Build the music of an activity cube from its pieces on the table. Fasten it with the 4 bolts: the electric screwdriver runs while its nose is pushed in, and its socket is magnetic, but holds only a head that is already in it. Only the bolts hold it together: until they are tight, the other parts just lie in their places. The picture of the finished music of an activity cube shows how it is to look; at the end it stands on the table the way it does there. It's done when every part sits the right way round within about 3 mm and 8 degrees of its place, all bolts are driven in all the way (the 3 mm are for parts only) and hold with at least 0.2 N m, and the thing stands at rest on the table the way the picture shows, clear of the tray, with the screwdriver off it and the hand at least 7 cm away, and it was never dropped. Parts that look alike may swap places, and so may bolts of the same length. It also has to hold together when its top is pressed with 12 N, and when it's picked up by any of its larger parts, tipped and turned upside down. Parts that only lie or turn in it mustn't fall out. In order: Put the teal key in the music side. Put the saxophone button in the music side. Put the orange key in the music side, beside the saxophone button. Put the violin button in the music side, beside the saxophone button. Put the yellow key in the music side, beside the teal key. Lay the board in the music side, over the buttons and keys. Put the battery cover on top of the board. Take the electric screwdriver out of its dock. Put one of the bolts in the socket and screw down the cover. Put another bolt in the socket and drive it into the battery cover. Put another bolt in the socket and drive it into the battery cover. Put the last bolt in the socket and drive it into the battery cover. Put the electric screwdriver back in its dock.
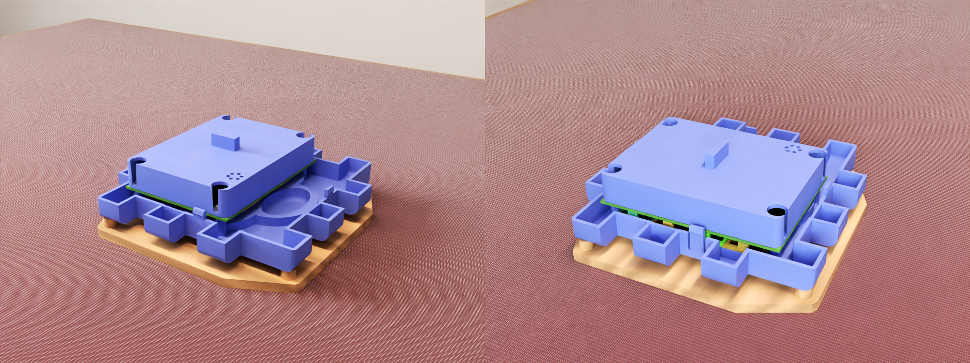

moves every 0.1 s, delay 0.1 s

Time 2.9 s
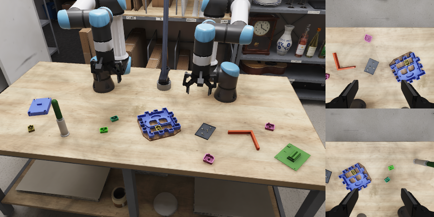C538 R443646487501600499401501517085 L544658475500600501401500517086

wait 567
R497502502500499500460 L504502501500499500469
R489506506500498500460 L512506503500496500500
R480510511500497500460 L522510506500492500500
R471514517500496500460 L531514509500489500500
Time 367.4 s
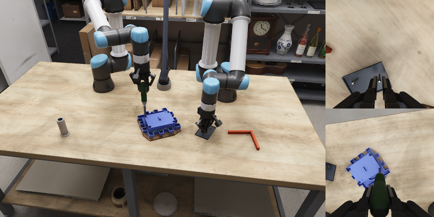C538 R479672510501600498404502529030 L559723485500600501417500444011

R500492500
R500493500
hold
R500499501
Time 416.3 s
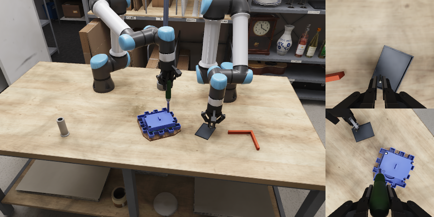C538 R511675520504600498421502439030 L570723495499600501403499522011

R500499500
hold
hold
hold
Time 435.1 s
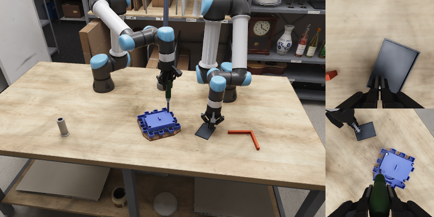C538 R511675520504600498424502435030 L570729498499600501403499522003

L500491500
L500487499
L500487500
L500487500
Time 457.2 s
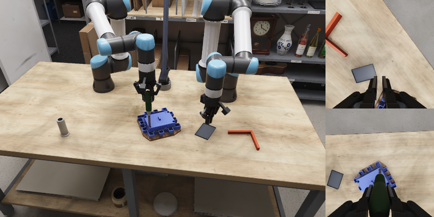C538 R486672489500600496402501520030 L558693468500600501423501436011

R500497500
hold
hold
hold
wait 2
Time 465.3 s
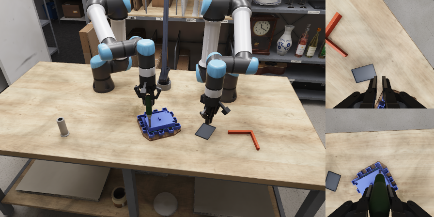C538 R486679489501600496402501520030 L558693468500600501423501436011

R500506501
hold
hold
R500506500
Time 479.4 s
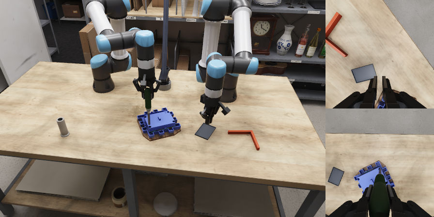C538 R485667489501600496401501515031 L558693468500600501423501436011

R457483500
R448492501
R448493502
R448493503
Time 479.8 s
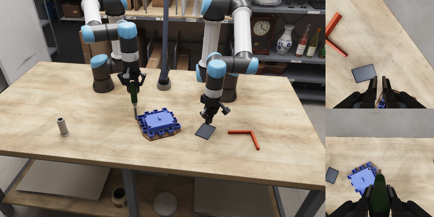C538 R466660490501600496401502515031 L558693468500600501423501436011

R446493503
R446493502
R448494501
R448494500
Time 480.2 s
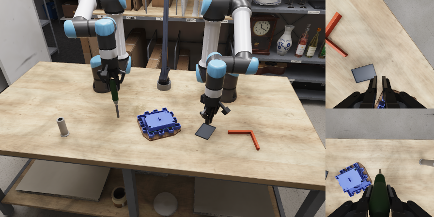C538 R443657491501600496401502515031 L558693468500600501423501436011

R445493500
R444493500
R444494501
R444494502
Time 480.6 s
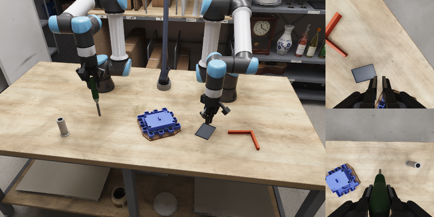C538 R419655492501600496401502515031 L558693468500600501423501436011

R445493502
R446494502
R446494501
R447494500
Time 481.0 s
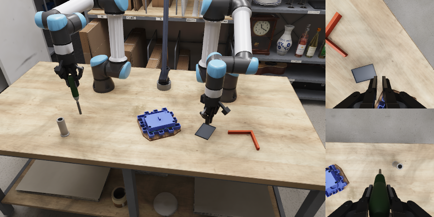C538 R395653494501600496401502515031 L558693468500600501423501436011

R447494501
R452501501
R461511501
R475519501
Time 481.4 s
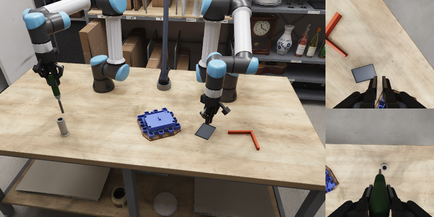C538 R373652495501600496401501515031 L558693468500600501423501436011

R489520501
R498514500
hold
R501500500
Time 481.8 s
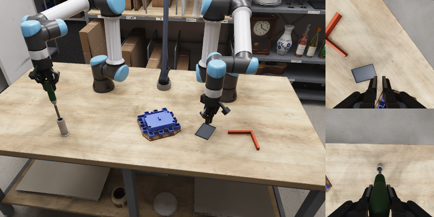C538 R369660495500600496401501515031 L558693468500600501423501436011

hold
hold
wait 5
R500499500499500500500
hold
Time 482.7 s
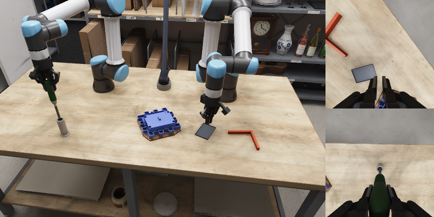C538 R369660495500600496401501515031 L558693468500600501423501436011

hold
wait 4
R500501500
R499506499501500500500
R499510499
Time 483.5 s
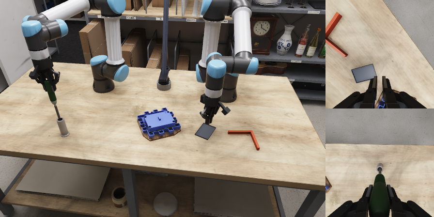C538 R369660495500600495401501515031 L558693468500600501423501436011

R499512500
R500512500
R501512500
R501513500
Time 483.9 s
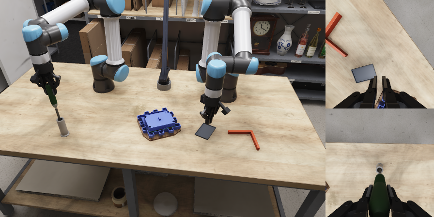C538 R368665495500600496401501515031 L558693468500600501423501436011

R501515500
R501518499
R500524499
R499525499
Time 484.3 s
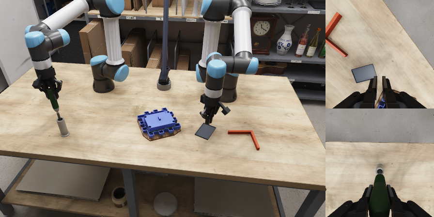C538 R369672495500600496401501515031 L558693468500600501423501436011

R499522500
R499517501
R499512501
R500509501
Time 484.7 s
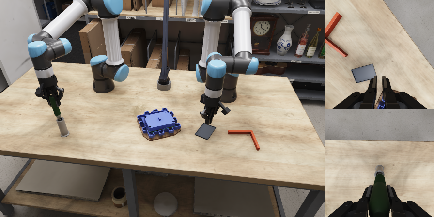C538 R368682495500600496401501515031 L558693468500600501423501436011

R501507500
R500507500
R500507501
R499506501
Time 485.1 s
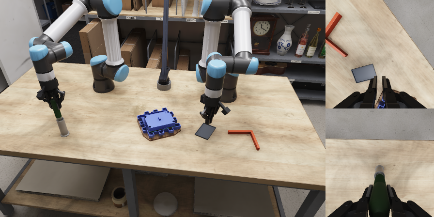C538 R369686495500600496401501515031 L558693468500600501423501436011

hold
hold
R498501500
hold
R498502500500500502516
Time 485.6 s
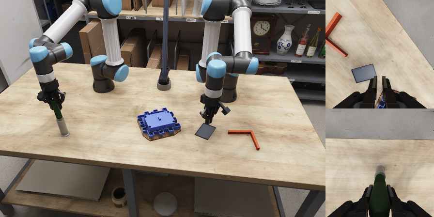C538 R369687495501600496401502515031 L558693468500600501423501436011

hold
R499501500500500501500
hold
hold
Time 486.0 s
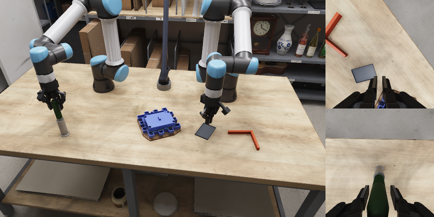C538 R368688495500600496401501515047 L558693468500600501423501436011

R500495500
R501488500
R501480500
R501474501
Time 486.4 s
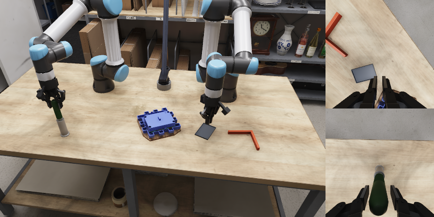C538 R368684495500600496401501515047 L558693468500600501423501436011

R501468501
R501466501
R501466500
R500468499
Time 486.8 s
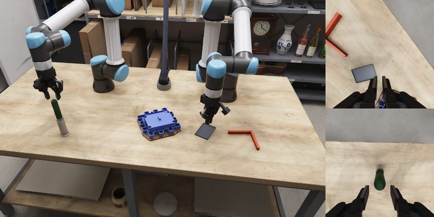C538 R369670495500600495401500515047 L558693468500600501423501436011

R500474499
R500482500
R500491500
hold
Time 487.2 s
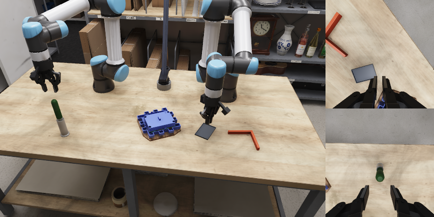C538 R369660495500600495401500515047 L558693468500600501423501436011

R499500500
hold
hold
hold
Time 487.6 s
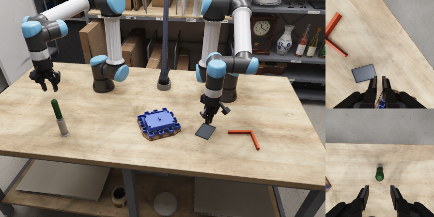C538 R369660495500600496401501515047 L558693468500600501423501436011

hold
hold
hold
hold
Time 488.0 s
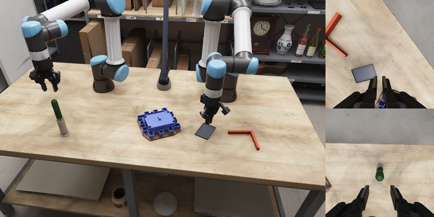C538 R369660495500600496401501515047 L558693468500600501423501436011

hold
hold
hold
hold
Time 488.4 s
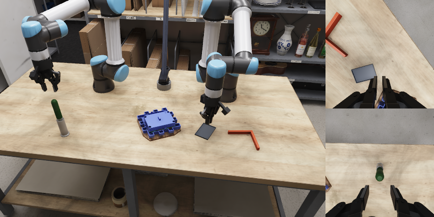C538 R369660495500600496401501515047 L558693468500600501423501436011

done
